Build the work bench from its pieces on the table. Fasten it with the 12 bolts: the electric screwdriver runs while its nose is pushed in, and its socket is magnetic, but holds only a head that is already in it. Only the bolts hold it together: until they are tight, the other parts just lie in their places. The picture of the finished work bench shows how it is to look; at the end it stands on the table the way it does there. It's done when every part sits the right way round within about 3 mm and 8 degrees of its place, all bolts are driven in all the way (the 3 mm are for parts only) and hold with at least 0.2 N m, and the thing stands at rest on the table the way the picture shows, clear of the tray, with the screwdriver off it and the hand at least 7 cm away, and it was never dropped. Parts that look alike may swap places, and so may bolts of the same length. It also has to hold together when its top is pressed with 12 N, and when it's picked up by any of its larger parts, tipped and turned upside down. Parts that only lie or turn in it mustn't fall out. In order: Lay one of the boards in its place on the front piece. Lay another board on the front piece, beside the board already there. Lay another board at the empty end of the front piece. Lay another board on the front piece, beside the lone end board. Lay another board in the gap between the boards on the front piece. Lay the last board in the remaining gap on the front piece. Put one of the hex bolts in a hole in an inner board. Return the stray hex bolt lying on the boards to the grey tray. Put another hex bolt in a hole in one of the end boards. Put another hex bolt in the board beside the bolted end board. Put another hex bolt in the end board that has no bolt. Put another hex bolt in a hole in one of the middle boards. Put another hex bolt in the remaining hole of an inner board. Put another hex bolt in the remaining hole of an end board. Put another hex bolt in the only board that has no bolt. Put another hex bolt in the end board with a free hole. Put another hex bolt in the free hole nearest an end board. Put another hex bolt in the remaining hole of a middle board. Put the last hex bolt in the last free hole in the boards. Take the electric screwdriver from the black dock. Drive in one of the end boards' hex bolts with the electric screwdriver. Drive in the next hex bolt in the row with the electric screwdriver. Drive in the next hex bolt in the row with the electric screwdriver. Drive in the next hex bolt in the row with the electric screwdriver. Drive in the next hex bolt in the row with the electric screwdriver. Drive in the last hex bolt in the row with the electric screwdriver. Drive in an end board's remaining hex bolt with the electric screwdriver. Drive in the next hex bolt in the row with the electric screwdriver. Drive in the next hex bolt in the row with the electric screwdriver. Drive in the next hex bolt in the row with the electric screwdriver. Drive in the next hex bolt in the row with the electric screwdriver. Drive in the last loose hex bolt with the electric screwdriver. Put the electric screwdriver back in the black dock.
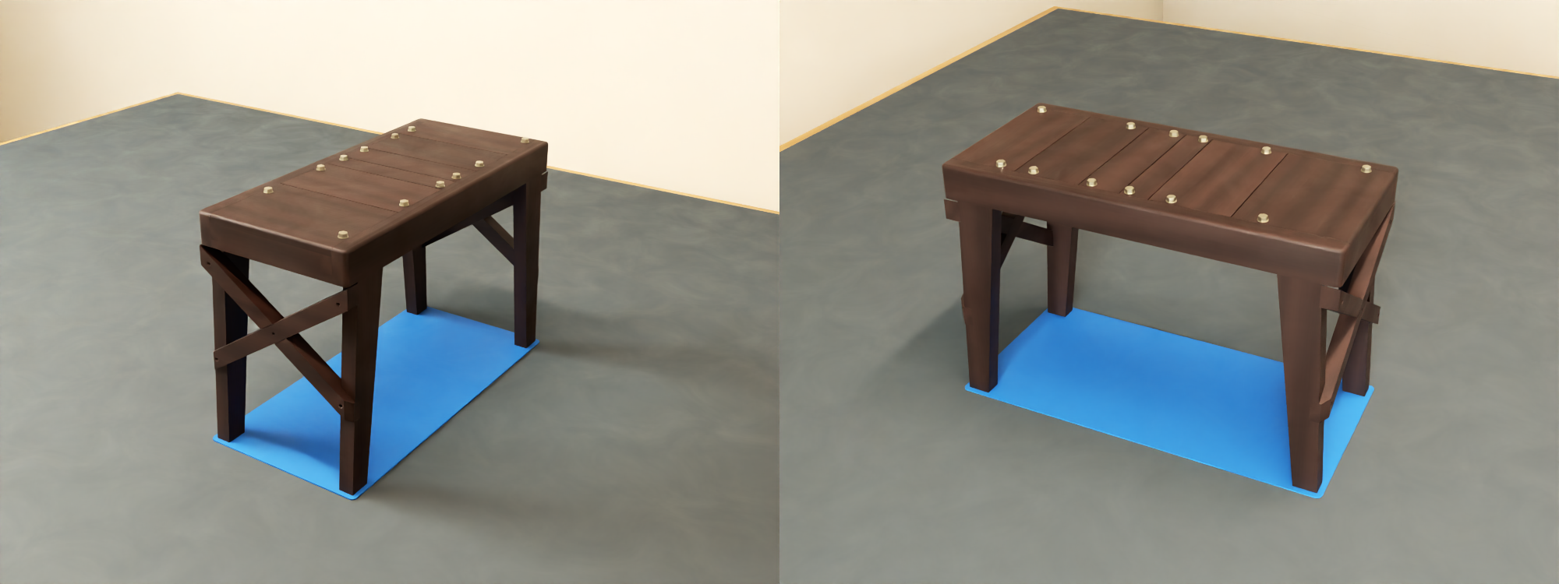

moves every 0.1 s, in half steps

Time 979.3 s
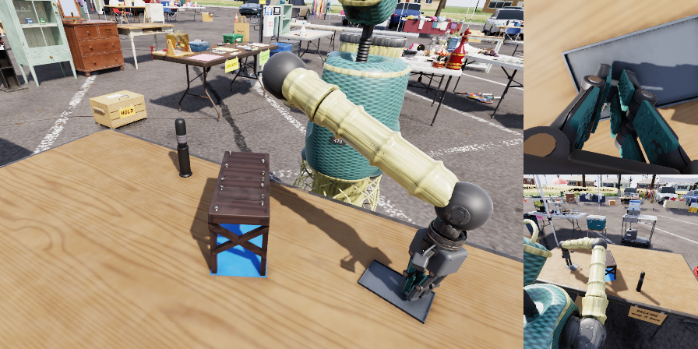C531 R595629352496600499469500595011e518537437

R505516504
R503512503
hold
hold
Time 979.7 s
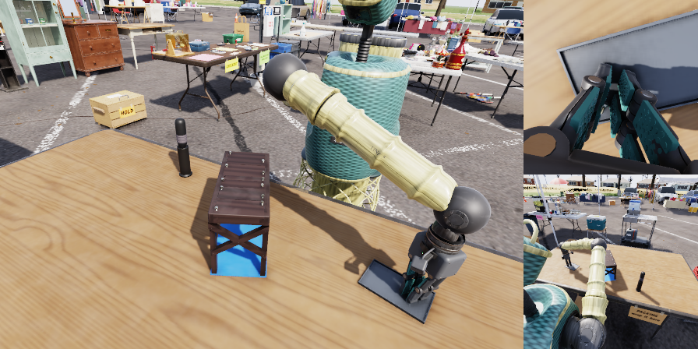C531 R595632352496600499469500595011e518538436

R500502500500500500494
R500502500500500500494
R500502500500500500494
hold
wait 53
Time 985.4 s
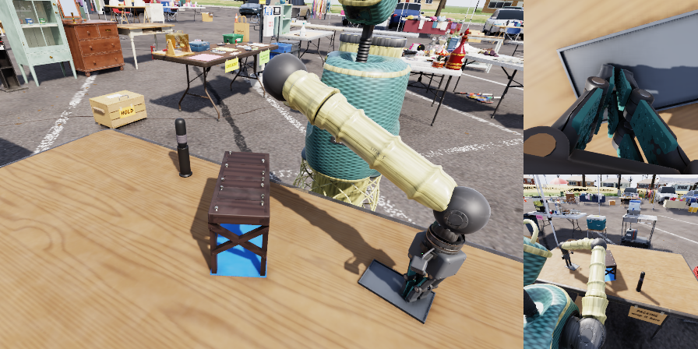C531 R595632352497600499469500595006e518538436

R500494500
R499486502
R488472505500504497500
R473462511498510496500
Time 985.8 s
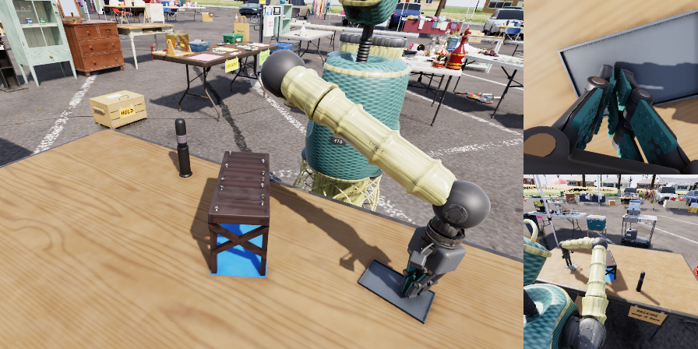C531 R594628353498600499471500596006e517536437

R452452520499520492500e439470530
R437448528499532486500
R425446531501546480500
R423444533502556476500e395468561
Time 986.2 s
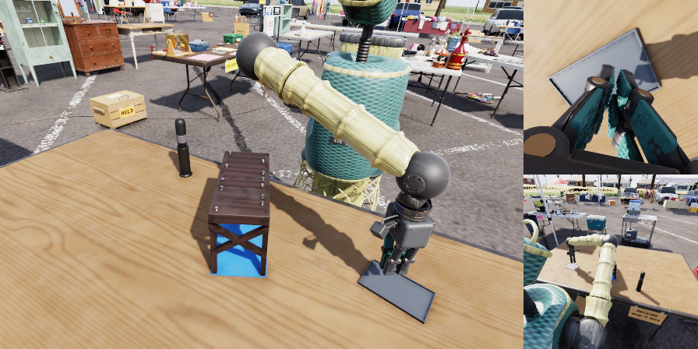C531 R580616359509600497498503600006e501528446

R429446532505562473500
R432450529509564471500
R437452528512564471500e412488562
R441454527514562470500
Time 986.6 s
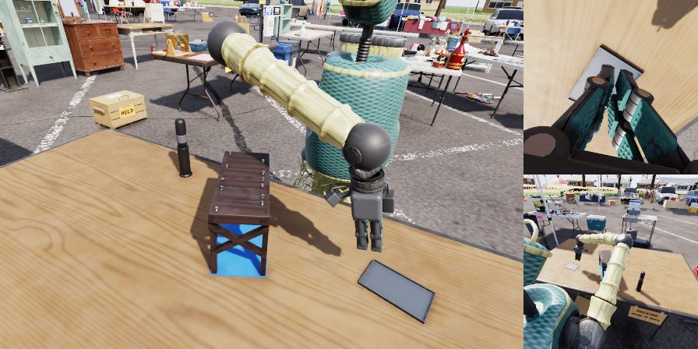C531 R566606365528596494544493590006e480523460

R445458525518562469500
R450460523520562467500
R450460523523560467500e433504559
R450460523526556469500
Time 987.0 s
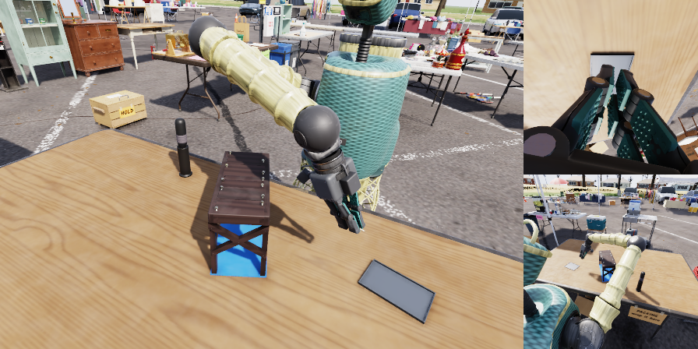C531 R554597371547588491574467559006e465522473

R451460521530554467500
R454460521533554467500e445512553
R452462523534552466500
R451462521535550467500
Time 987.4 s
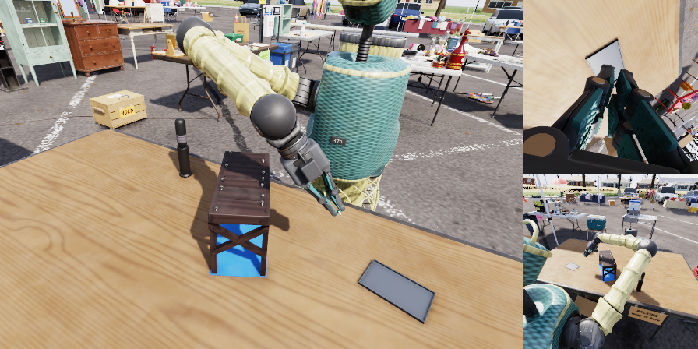C531 R544588375563577489577439516006e453524485

R451462521538548467500
R452462520541546466500
R448466522544542466500
R447468523545540465500e460522548
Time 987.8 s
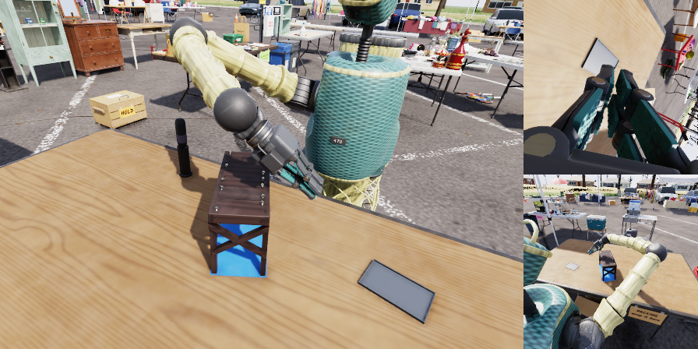C531 R533581380576563487558424470006e445525496

R447470523546538463500
R444470524549536463500
R440474523551532464500
R437478526552530465500
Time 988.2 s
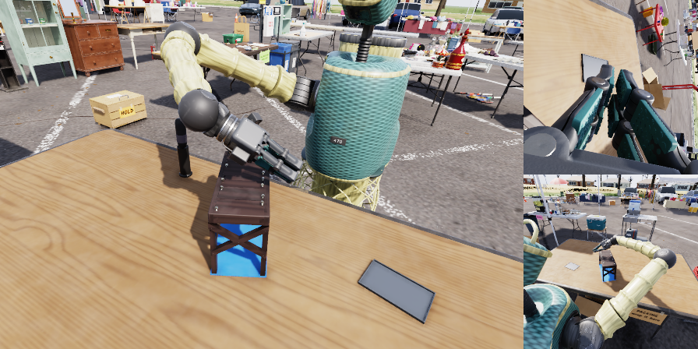C531 R520574385587546485524432431006e437529507

R430484525554526464500e470526543
R426488527555524462500
R419496529556520464500
R415502533556518464500
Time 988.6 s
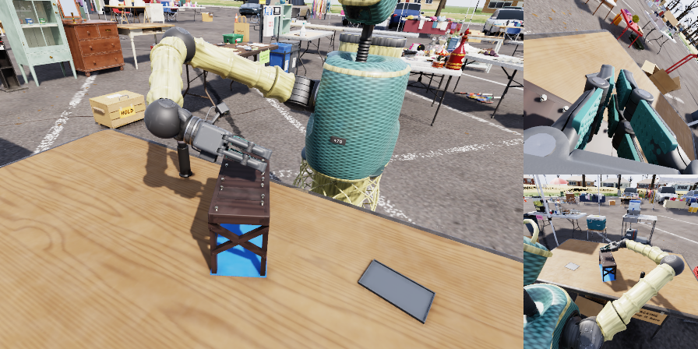C531 R503572391595528484495464407006e431534516

R412508534553514468500e475534539
R409514531544510472500
R420518527534506478500
R438522521523502485500
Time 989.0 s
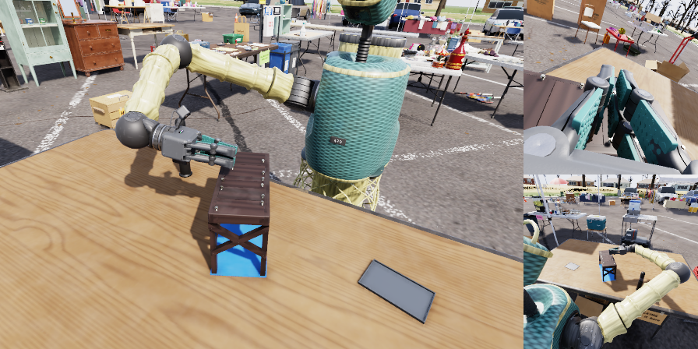C531 R484575398598514483484496401006e426540524

R464522512512500492500
R485522503
R499514502
R502506501
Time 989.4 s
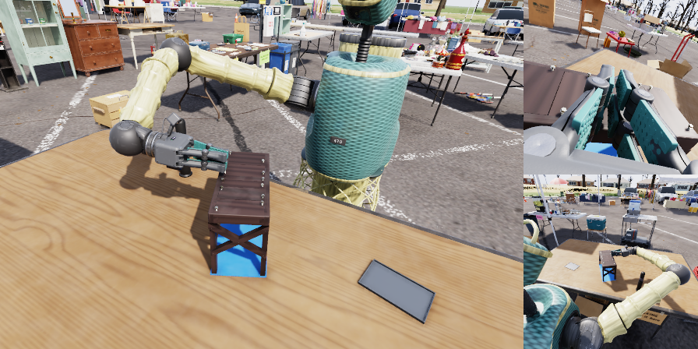C531 R481579399598512484484500401006e425543525

hold
hold
R503500500
hold
hold
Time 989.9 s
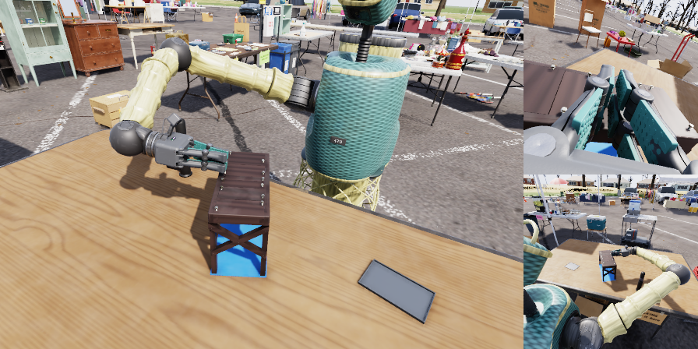C531 R481579399598512484484500401006e425543525

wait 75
R501502498
R500504497499500502500
R500504497
R500506500497500500500
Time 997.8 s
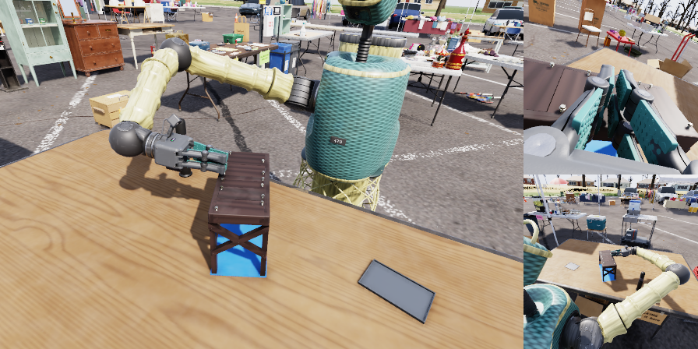C531 R481580398598513484484499401006e425543525

R500506500
hold
R501500498
R503502500
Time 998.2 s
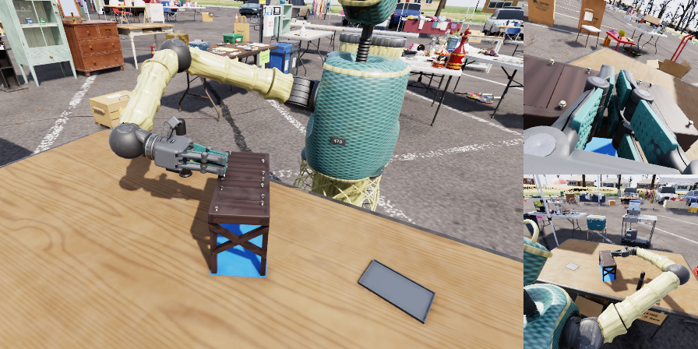C531 R481581398598512484484498401006e425544524

hold
R500502500
R500502500
hold
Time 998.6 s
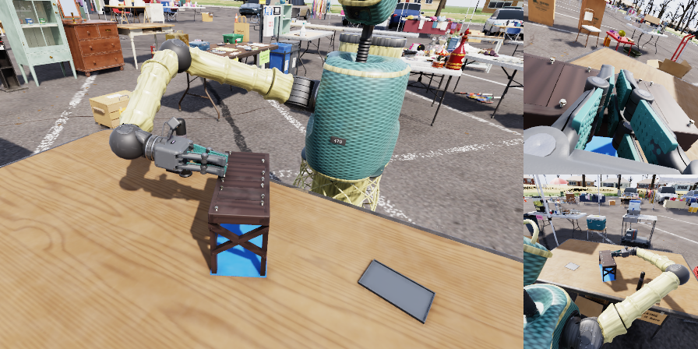C531 R481582398598512484484498401006e425544524

R503504500
R503506500
hold
R500502500500500500504
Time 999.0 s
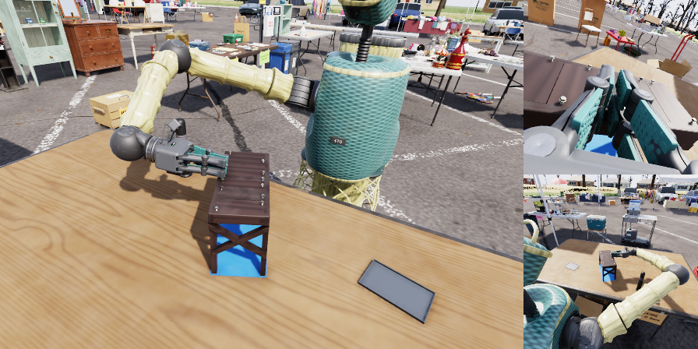C531 R481583398598512484484498401006e425544524

hold
hold
hold
hold
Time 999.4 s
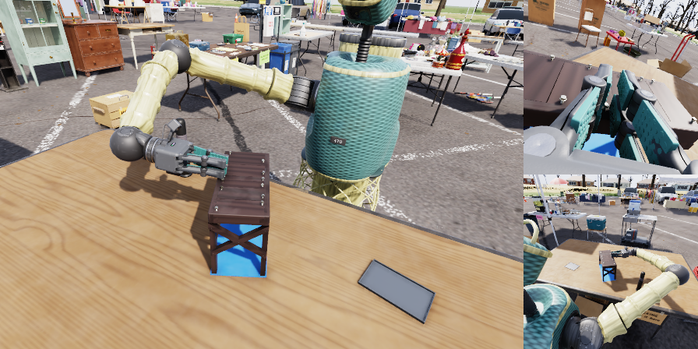C531 R481583398598512484484498401010e425545524

hold
hold
hold
hold
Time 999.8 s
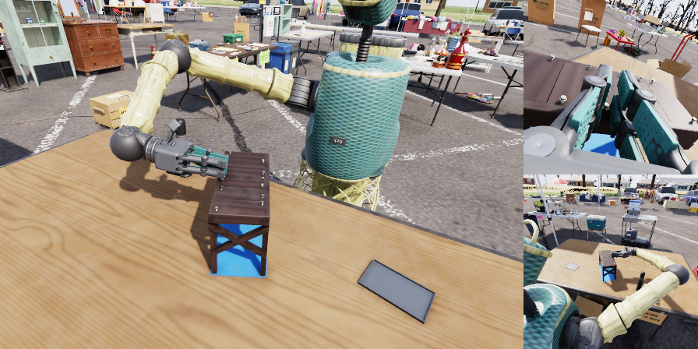C531 R481583398598512484484498401010e425545524

hold
hold
hold
hold
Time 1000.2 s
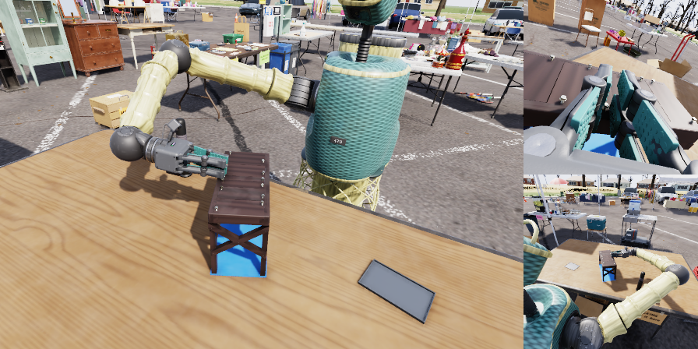C531 R481583398598512484484498401010e425545524

hold
hold
hold
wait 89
R503494500
